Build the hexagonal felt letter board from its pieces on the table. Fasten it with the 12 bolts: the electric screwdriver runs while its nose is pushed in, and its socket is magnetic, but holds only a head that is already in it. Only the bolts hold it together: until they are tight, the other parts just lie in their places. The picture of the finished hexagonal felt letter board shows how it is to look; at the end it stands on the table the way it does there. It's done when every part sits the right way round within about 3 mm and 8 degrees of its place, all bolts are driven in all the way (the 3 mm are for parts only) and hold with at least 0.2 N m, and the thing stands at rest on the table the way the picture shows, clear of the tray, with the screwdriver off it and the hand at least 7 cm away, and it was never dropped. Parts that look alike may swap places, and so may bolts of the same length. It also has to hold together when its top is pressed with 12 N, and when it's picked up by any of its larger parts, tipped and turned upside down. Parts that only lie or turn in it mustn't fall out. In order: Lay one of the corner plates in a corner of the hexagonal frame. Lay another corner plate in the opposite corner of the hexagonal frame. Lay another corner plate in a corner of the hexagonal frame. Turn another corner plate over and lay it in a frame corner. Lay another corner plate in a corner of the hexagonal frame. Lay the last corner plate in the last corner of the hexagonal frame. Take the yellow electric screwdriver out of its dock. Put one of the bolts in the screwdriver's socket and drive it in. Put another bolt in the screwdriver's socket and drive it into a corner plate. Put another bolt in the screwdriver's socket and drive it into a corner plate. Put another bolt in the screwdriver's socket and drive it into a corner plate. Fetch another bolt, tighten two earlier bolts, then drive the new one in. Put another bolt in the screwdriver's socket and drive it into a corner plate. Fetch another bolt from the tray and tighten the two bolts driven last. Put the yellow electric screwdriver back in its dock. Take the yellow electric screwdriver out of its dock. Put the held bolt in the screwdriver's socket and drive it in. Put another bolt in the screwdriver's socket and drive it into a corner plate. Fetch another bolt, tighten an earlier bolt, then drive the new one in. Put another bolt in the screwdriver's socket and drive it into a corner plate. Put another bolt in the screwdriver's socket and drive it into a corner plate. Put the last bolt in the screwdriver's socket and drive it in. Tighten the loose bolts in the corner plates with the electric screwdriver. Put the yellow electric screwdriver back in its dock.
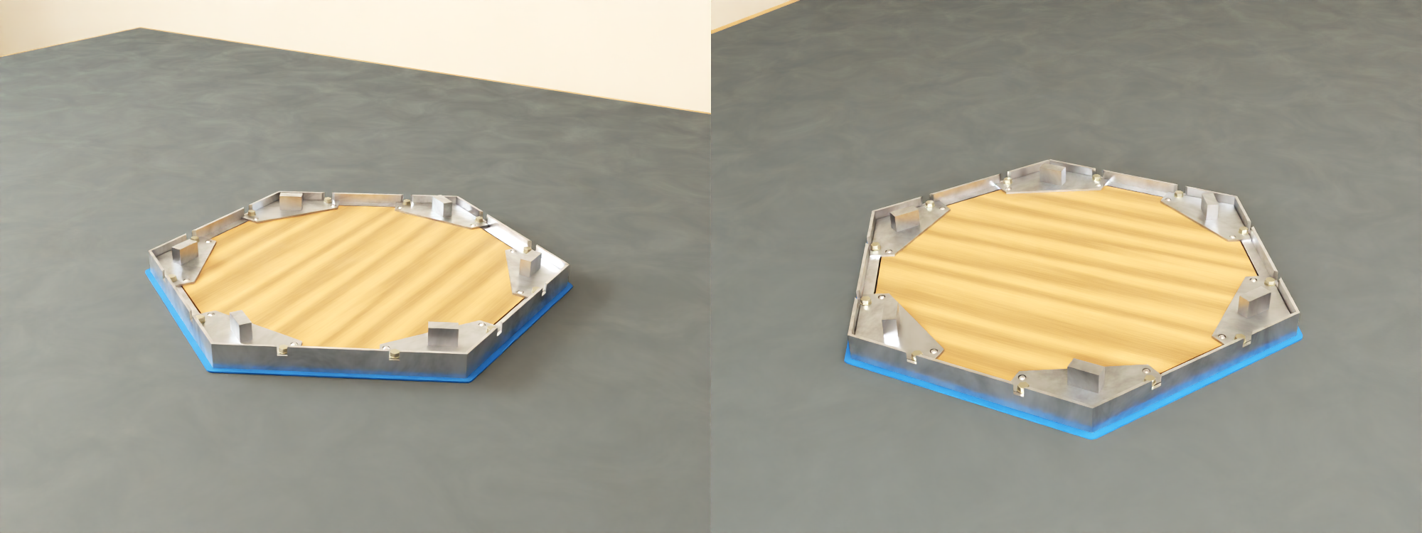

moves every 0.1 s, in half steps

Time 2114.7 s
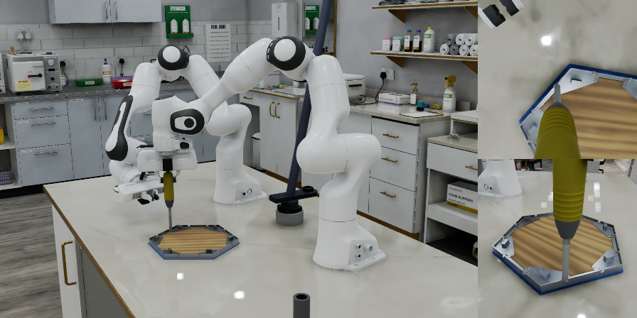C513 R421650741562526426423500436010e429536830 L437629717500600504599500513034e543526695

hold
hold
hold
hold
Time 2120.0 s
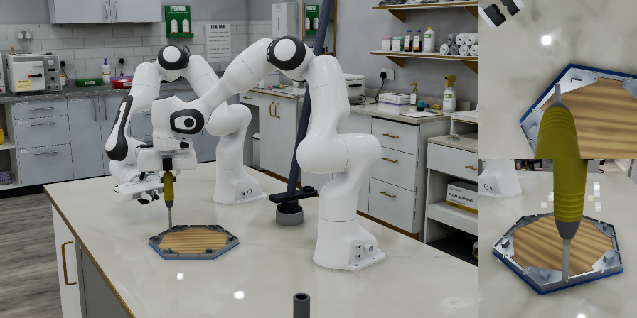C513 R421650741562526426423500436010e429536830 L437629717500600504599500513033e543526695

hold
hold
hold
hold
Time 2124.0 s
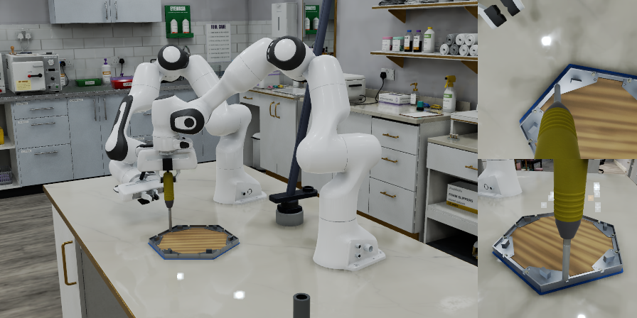C513 R421650741562526426423500436010e429536830 L437628717499600504599500513033e543526695

L500504500
hold
L501508498
L501512498
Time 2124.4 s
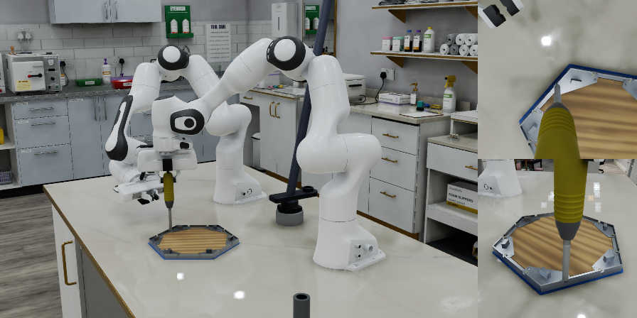C513 R421650741562526426423500436010e429536830 L437629717499600504599500513033e543526695

L500508500
L500498500
L500496500
L500498500
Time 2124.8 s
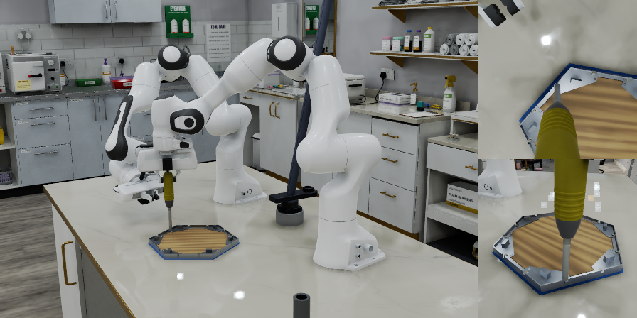C513 R421650741562526426423500436010e429536830 L437628717500600504599500513034e543526695

hold
hold
L500500500
hold
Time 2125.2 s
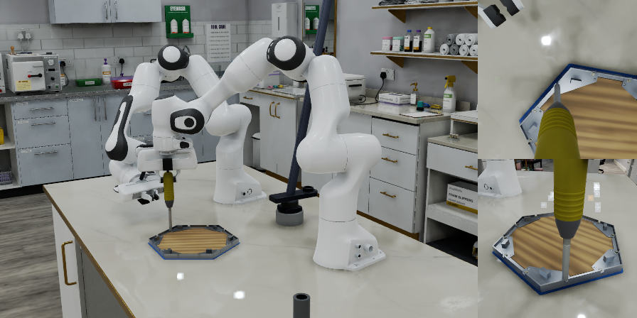C513 R421650741562526426423500436010e429536830 L437628717499600504599500513033e543526695

hold
L500502500
L500502500
L500500500
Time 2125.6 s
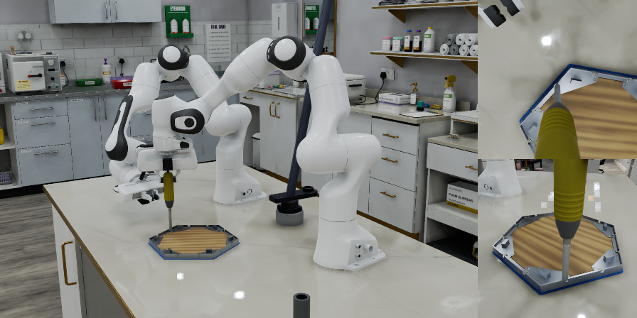C513 R421650741562526426423500436010e429536830 L437628717499600504599500513033e543526695

hold
hold
hold
hold
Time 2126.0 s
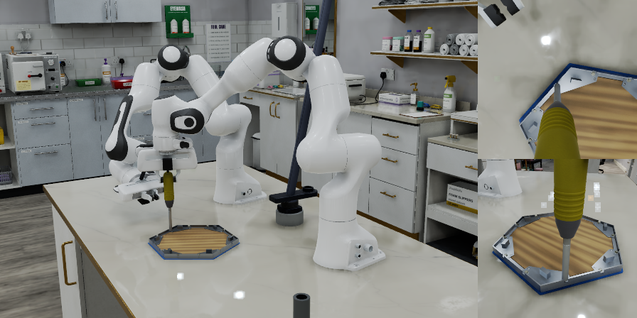C513 R421650741562526426423500436010e429536830 L437628717500600504599500513034e543526695

L500502500
L500500500
hold
hold
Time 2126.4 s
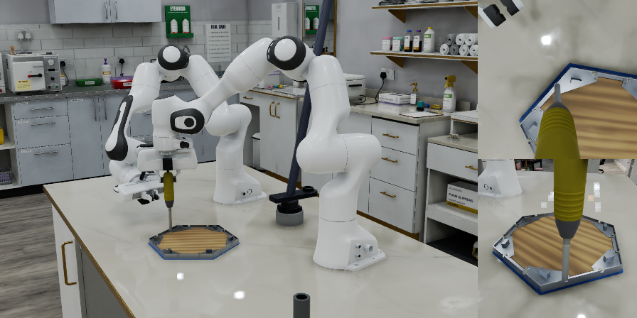C513 R421650741562526426423500436010e429536830 L437628717500600504599500513034e543526695

hold
hold
hold
hold
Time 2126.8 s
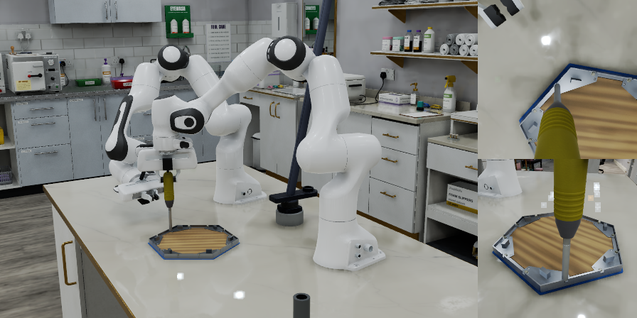C513 R421650741562526426423500436010e429536830 L437628717500600504599500513033e543526695

hold
hold
hold
hold
